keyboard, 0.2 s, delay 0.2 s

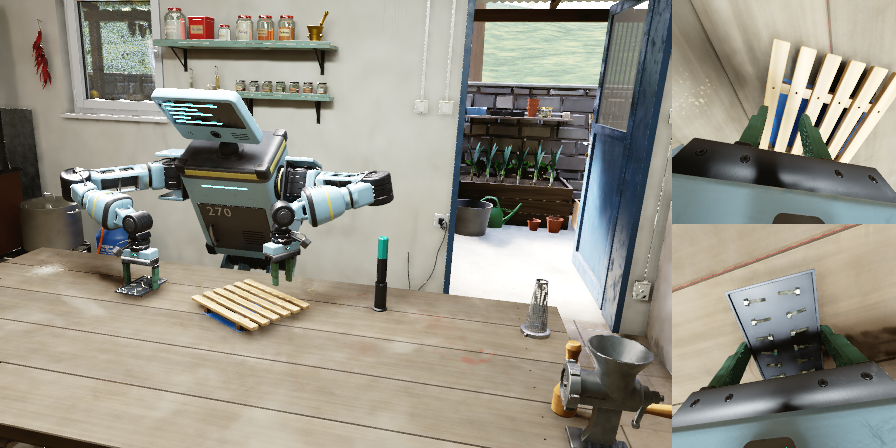R -626 660 1621, -1 100 0, -96 -1 29, 96. L -149 590 1507, 0 100 0, -68 0 -74, 44. Base. Camera 691, 1 26 97, 100 -3 0

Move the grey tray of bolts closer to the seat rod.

R> d14 f3 w6 q3 x10
